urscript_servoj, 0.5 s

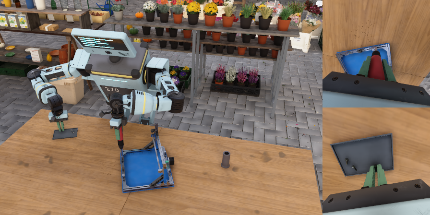R joints 83 73 -70 133 -109 85 30, 357 -316 19, -1 0 -100, 48 -88 -1, 8. L joints 120 37 -81 105 89 -98 158, 508 163 170, 5 1 -100, -100 -1 -5, 31. Torso joints 359. Base. Camera 1747 778 1190, -81 -25 -53, -28 96 -2
servoj([1.4511, 1.2764, -1.2269, 2.3229, -1.8951, 1.4862, 0.5243]) # right
rq_move(236) # right
servoj([2.0938, 0.6519, -1.4139, 1.8268, 1.5602, -1.7138, 2.7532]) # left
rq_move(183) # left
set_torso([0.359])
set_base([0.000, 0.000, 0.0000])

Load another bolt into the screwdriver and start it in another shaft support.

servoj([1.4591, 1.2615, -1.2202, 2.2952, -1.8862, 1.4943, 0.5083]) # right
rq_move(255) # right
servoj([2.0865, 0.6534, -1.4164, 1.8257, 1.5595, -1.7067, 2.7501]) # left
rq_move(255) # left
